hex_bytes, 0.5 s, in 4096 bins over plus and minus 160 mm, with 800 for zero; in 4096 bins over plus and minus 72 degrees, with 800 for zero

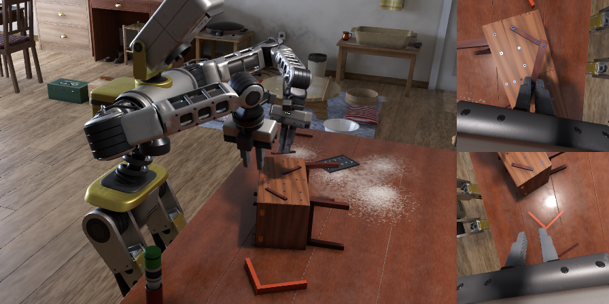R 71 535 1123, 13 94 32, 92 0 -38, 23. L 178 638 1435, -16 96 -25, -83 0 56, 9. Base. Camera 885, 1 41 91, 100 -2 0

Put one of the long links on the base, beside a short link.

800800800800800800CB34AC99B9C77C766E96CFFF800800800
